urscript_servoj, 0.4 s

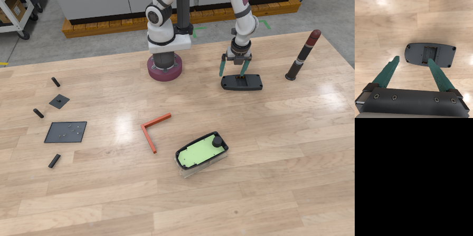R joints -54 27 122 2 41 42, 161 278 79, -14 2 -99, 15 99 0, 80. Camera 769 -24 697, -56 5 -83, 14 99 -3
servoj([-0.9501, 0.4727, 2.1225, 0.0291, 0.7229, 0.7297])
rq_move(0)

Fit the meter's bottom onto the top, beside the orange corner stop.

servoj([-0.9545, 0.5329, 2.1320, 0.0750, 0.6427, 0.7271])
